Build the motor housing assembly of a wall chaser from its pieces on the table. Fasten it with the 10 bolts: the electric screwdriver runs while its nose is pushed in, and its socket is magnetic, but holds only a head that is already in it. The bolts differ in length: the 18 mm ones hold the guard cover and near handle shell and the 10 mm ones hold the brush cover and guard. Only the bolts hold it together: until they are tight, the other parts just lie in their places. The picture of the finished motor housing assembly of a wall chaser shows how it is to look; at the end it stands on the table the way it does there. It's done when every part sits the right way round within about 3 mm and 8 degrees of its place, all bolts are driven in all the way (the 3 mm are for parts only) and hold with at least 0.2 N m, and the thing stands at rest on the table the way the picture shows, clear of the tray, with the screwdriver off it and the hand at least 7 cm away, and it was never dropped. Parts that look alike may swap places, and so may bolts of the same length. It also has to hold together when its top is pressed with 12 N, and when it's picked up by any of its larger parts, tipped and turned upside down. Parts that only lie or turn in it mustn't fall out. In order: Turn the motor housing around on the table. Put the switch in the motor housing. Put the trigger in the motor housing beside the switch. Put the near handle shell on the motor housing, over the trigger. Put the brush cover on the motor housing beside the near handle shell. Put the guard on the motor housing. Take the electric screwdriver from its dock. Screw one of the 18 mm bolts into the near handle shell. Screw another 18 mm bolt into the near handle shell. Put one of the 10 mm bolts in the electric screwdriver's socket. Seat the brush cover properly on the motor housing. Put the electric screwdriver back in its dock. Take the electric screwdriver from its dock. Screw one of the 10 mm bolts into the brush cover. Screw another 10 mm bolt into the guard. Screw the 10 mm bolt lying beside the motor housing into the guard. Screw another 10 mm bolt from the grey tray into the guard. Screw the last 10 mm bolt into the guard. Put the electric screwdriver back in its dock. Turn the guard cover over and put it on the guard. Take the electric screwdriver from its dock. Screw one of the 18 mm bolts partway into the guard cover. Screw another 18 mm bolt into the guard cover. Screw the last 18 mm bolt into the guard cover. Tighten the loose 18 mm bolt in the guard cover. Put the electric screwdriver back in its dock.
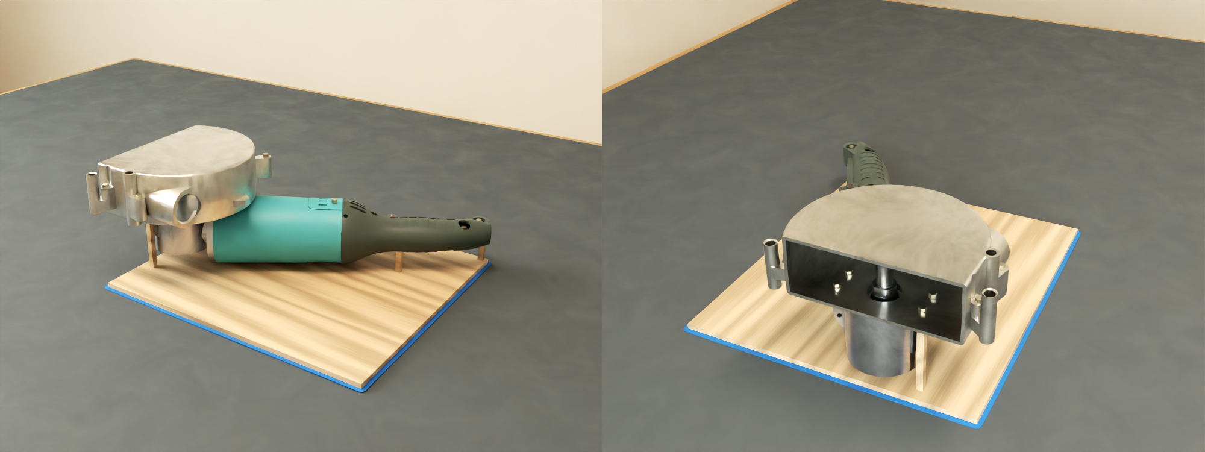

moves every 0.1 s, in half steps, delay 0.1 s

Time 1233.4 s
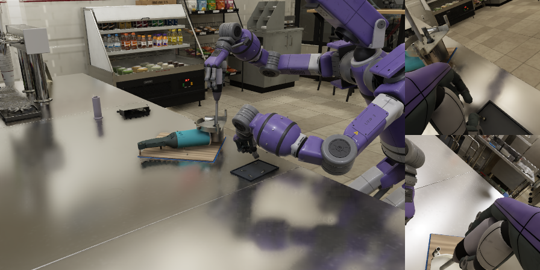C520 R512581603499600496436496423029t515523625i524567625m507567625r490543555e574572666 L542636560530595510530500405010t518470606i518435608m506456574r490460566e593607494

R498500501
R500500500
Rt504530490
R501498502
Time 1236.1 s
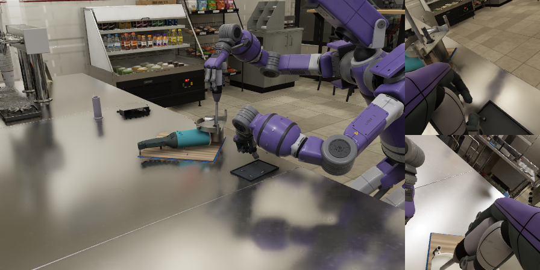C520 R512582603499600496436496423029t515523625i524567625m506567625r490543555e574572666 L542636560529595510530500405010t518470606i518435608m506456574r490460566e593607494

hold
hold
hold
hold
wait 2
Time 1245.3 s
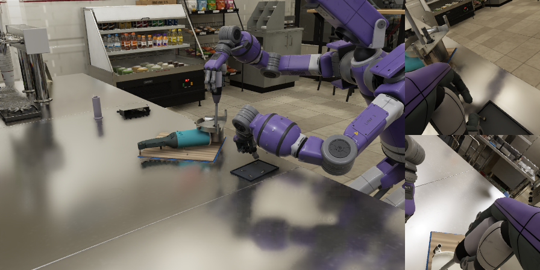C520 R512583603499600495436496423029t514523625i523566625m507568625r490543555e575573666 L542636560529595510530500405010t518470606i518435608m506456574r490460566e593607494

R499500498
R500498500t504530490
hold
hold
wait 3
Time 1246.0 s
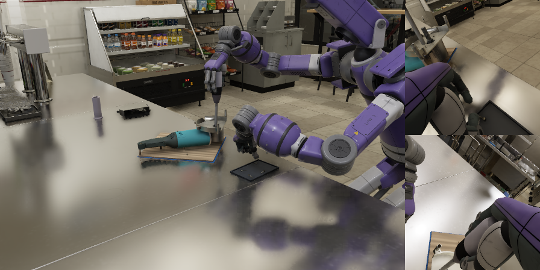C520 R512583603499600496436496423029t514523624i523567625m507567625r490543555e574573666 L542636560529595510530500405010t518470606i518435608m506456574r490460566e593607494

hold
hold
Rt504530490
hold
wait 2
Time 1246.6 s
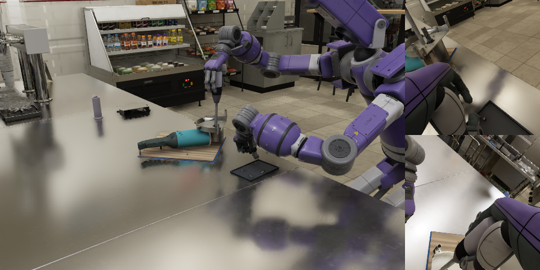C520 R512583603499600496436496423029t515523624i523567625m507567625r490543555e575573666 L542636560529595510530500405010t518470606i518435608m506456574r490460566e593607494

Rm499487495
hold
hold
hold
hold
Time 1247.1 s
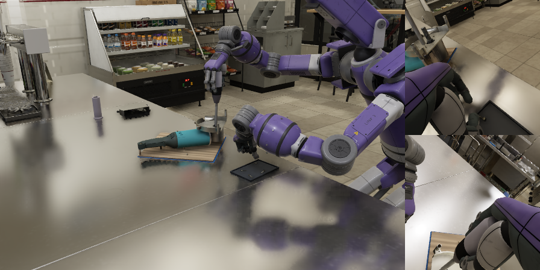C520 R512583603499600496436496423029t515523624i523567625m506567625r490543555e575573666 L542636560529595510530500405010t518470606i518435608m506456574r490460566e593607494

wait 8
Rt503530490
hold
hold
hold
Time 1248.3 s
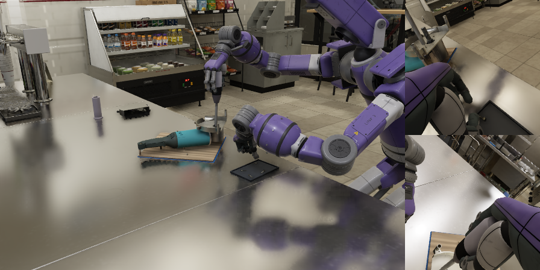C520 R512583603499600496436496423029t515523624i523567625m506567625r490543555e575573666 L542636560529595510530500405010t518470606i518435608m506456574r490460566e593607494

hold
hold
Ri498484495
hold
Rt502530490
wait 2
Rt503530490
hold
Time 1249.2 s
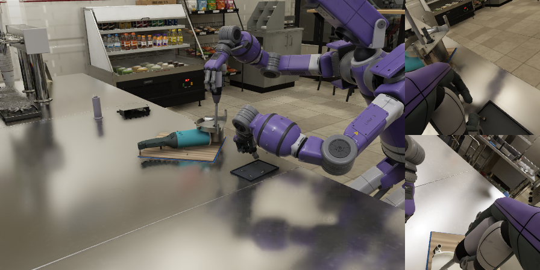C520 R512583603499600496436496423029t515523624i524567625m506567625r490543555e575573666 L542636560529595510530500405010t518470606i518435608m506456574r490460566e593607494

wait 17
R501498497
R503498497
R506498498
hold
R504498499
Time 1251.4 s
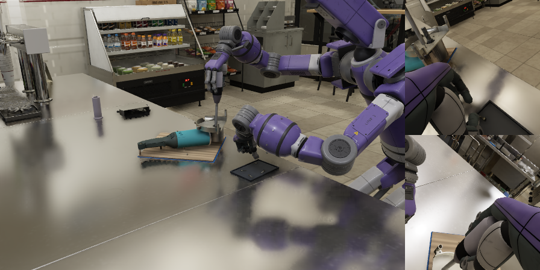C520 R513583603499600496436496423029t515523624i524567625m506567625r490543555e575573666 L542636560529595510530500405010t518470606i518435608m506456574r490460566e593607494

hold
R503498501
R501498504
R499498503
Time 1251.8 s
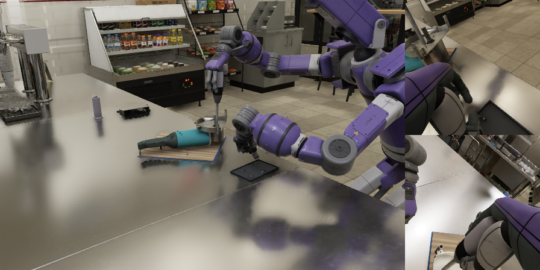C520 R513583603499600496436496423029t515523624i524567625m506567625r490543555e575574667 L542636560529595510530500405010t518470606i518435608m506456574r490460566e593607494

R496498501
R496500499
R497498499
R499498496
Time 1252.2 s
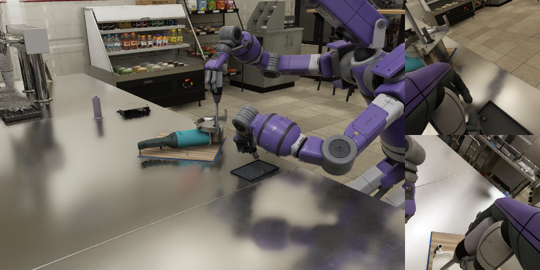C520 R512583603499600495436496423029t515523624i524567625m506567625r490543555e575573666 L542636560529595510530500405010t518470606i518435608m506456574r490460566e593607494

R501498496
R503498497
R504498499
R504498501
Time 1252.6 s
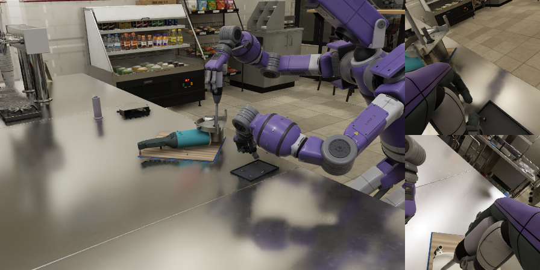C520 R513583603499600496436496423029t515523624i524567625m506567625r490543555e574573666 L542636560529595510530500405010t518470606i518435608m506456574r490460566e593607494

hold
R501498502t504530490
R499498503
R498498501
